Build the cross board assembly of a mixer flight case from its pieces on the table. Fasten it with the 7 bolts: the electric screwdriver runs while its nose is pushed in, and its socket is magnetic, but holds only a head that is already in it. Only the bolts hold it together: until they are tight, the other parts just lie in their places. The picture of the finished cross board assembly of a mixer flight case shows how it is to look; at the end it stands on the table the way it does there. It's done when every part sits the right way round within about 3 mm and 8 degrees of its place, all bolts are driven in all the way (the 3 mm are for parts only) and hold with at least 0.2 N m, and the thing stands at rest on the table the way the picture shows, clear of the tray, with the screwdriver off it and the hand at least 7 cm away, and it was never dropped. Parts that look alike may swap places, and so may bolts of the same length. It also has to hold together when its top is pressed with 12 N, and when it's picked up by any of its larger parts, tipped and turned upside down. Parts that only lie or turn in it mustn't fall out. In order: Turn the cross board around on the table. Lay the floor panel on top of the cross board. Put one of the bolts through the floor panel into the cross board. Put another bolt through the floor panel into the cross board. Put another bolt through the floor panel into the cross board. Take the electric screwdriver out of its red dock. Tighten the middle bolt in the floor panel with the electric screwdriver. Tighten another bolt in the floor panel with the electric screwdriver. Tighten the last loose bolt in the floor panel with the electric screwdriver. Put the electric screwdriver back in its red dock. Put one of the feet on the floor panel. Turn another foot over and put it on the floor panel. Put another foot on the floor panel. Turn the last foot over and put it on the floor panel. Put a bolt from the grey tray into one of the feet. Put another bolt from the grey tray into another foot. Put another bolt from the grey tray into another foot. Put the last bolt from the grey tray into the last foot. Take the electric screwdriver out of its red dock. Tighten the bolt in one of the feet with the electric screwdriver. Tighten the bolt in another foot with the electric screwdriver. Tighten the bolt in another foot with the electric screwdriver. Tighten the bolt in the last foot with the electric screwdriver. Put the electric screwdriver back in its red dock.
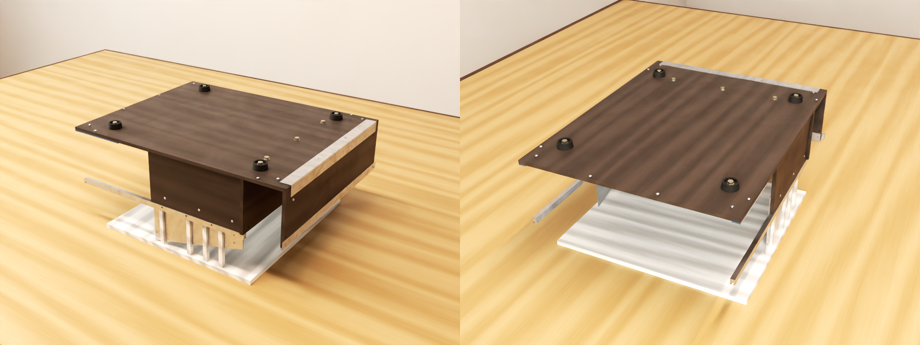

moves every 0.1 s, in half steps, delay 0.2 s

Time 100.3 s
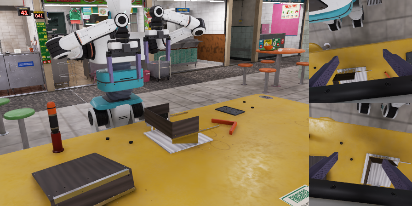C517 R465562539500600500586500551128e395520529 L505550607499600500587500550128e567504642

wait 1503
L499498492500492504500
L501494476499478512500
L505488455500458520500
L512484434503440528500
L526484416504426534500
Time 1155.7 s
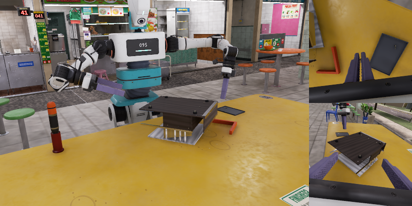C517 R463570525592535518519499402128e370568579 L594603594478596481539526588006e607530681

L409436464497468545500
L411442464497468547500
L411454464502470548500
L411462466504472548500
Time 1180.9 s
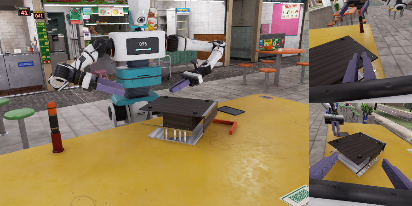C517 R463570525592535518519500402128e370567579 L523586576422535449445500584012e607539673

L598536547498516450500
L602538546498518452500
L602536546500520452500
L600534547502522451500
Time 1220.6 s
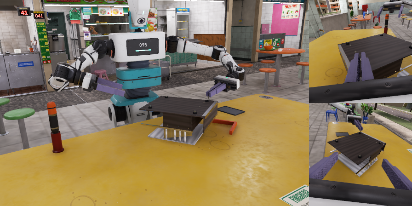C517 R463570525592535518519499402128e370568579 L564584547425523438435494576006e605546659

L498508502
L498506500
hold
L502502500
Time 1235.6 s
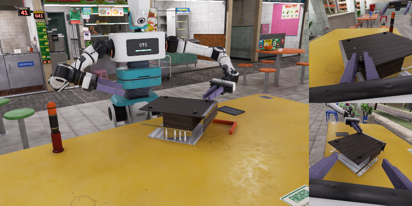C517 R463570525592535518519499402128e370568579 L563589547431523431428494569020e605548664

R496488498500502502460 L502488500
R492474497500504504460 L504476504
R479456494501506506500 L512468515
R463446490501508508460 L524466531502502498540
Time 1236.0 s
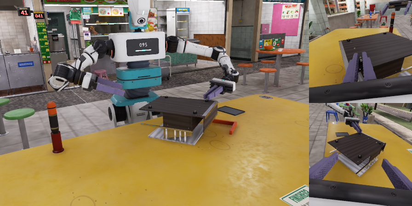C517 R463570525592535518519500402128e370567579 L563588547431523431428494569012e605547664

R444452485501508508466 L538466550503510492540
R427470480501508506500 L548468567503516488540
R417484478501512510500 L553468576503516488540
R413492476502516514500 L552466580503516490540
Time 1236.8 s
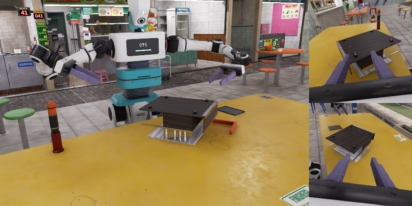C517 R435557518588548503502503400060e357552583 L579573570425533442438499579069e607537679

R402502475501514512500 L509494511
R402504475501516512500
R402508475502518514500
R404512475502520514500
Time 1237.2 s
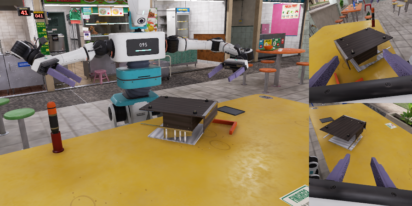C517 R414557512584555493490504401060e353544588 L584570577424536446442500581128e607535682

R413516476501518512500 L500500500
R421526479499516510500
R427544478499514510500
R435562479501514508500
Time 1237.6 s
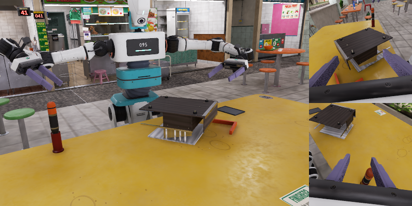C517 R395559507578561484477503403060e351539590 L584570577424536446442500582128e607535682

R456568485501514508500
R479572490499512508500
R497562492499508506500
R509548493
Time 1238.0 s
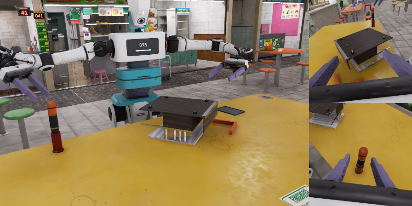C517 R380571503571566475466502406060e351543591 L584570577424536446442500582128e607535682

R513532492
R515522494
hold
R504502500
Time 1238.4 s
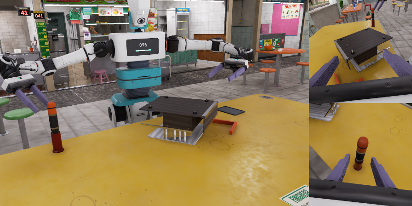C517 R381582501568568473462500407060e352549592 L584570577424536446442500582128e607535682

hold
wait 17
R506506497
R515518494
R527530489
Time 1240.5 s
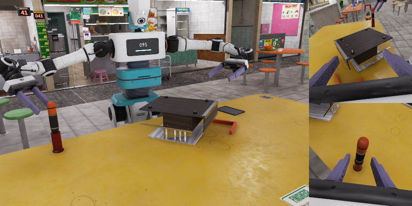C517 R382583501568568472462500407060e352550592 L584570577424536446442500582128e607535682

R538538483
R542540483
R538538483
R531532486
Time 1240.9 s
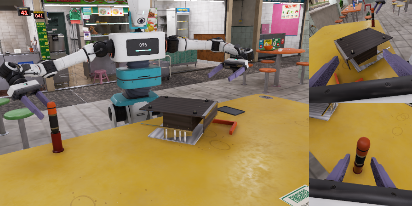C517 R387589499568568473463500407060e353552591 L584570577424536446442500582128e607535682

R523522491
R517514494
R511508495
R507506495
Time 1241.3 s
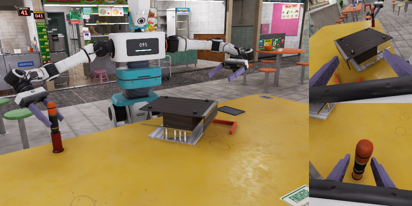C517 R394596496568568473463500407060e355556589 L584570577424536446442500582128e607535682

R504504498
R502504498
R502502500
hold
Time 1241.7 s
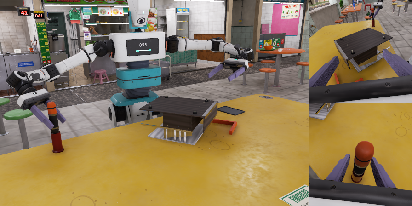C517 R396597495568568472462500407060e356557588 L584570577424536446442500582128e607535682

hold
R498500500500500500460
R500500500500500500460
R500500500500500500460
hold
R500500500500500500460
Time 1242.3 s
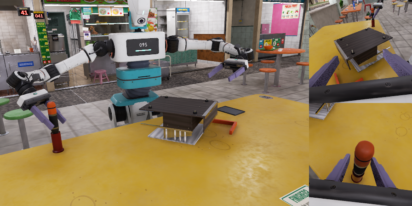C517 R396597495568568472462500407060e356557588 L584570577424536446442500582128e607535682

R500500500500500500466
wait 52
R500494500
R500478500
R500452500
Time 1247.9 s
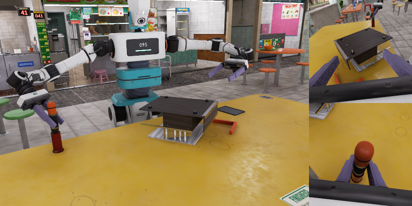C517 R396597495568568472462500407034e356557588 L584570577424536446442500582128e607535682

R500424500500500500500
R500408500e495468491
R502400500
R512400501
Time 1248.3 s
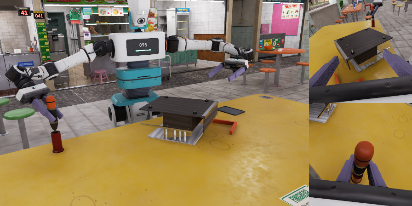C517 R397589495568568473462500407034e355553588 L584570577424536446442500582128e607535682

R527404503
R547418503500498500500
R573440503500496500500
R593464505500494498500
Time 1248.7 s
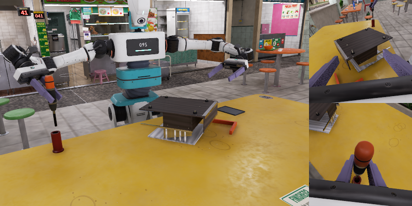C517 R399568495568568473462501407034e355546585 L584570577424536446442500582128e607535682

R599482504498494498500
R599490506498494498500
R602492508500494500500
R601492506500494500500
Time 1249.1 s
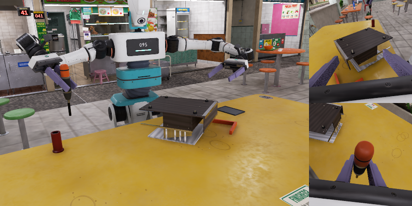C517 R418559496569568475466500406034e360547579 L584570577424536446442500582128e607535682

R601492506500494498500
R599492506500494498500
R599490506500494500500
R600490508500494500500e558514461
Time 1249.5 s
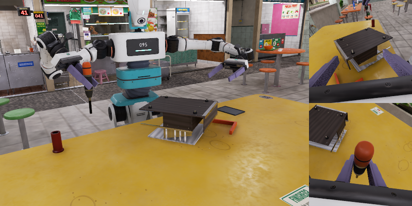C517 R440558497570568479470501405034e368550571 L584570577424536446442500582128e607535682

R602492508498494498500 Le500494498
R602492508498494498500e562508466
R602492508500494498500 Le502496498
R602496508500494500500
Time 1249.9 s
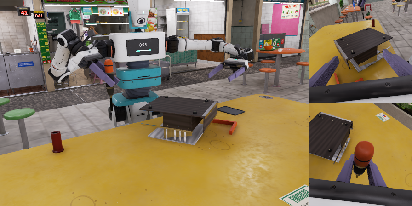C517 R462557498571568482475501403034e380553563 L584570577424536446442500582128e607535682

R599492506500496500500
R599492506500496500500
R599492506500494498500
R599492506498494498500
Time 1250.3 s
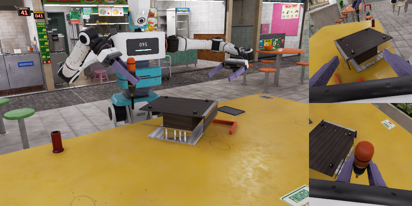C517 R482556500571568485479500402034e395553555 L584570577424536446442500582128e607535681

R601492506498494498500
R601490506500494500500
R601490506500496500500
R602490508498496498500
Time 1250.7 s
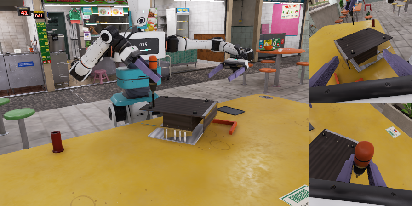C517 R506554501572568488484500401034e411550551 L584570577424536446442500582128e607535682

R602490510498494498500
R598492511500494498500
R592494509500496498500
R577498507500496500500
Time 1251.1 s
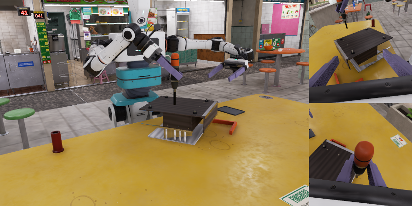C517 R529553503573568492488501401034e430544550 L584570577424536446442500582128e607535682

R559498503
R538502501498498498500
R522506499
R512508499
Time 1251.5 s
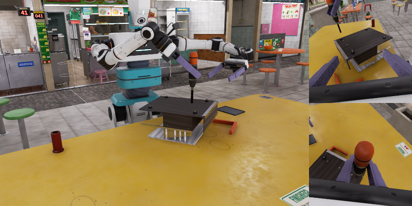C517 R546553505573569495491501400034e445537553 L584570577424536446442500582128e607535682

R506508499
R500508500
R498506500
R500502500
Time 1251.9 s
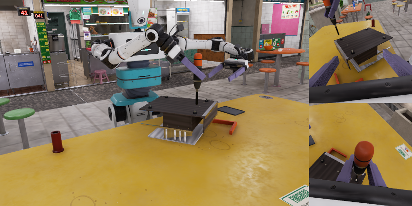C517 R550554505573568494492500400034e448537554 L584570577424536446442500582128e607535682

hold
hold
hold
hold
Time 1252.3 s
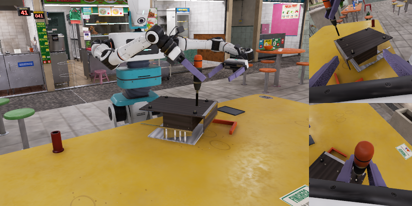C517 R550556505573568494492500400034e447537554 L584570577424536446442500582128e607535682

hold
hold
R498498500
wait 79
R496500500498500498500
R491504505496500496500e481532496
R483508510493500493500 Le500500498
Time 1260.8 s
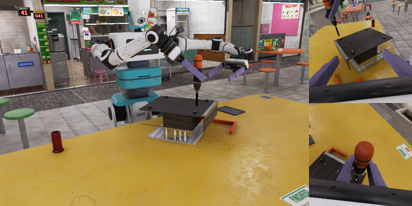C517 R550556505573568494492500400034e447537554 L584570577424536446442500582128e607535682

R481510512491500491500
R483508512491500493500
R491516507494500497500
R498508502
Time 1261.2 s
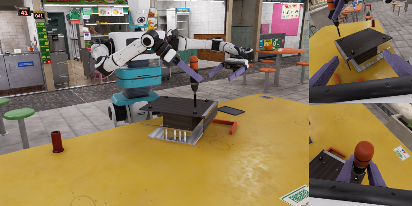C517 R547558507577563490491494401034e440545553 L584570577424536446442500582128e607534681

R498508500
R498504500
R498504500
hold
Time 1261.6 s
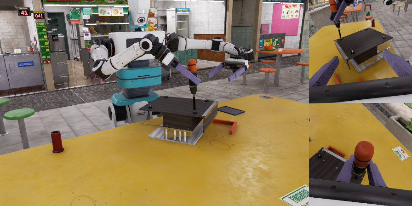C517 R546560507577562488491492401034e437549553 L584570577424536446442500582128e607535681

R500502500
hold
R500502500
hold
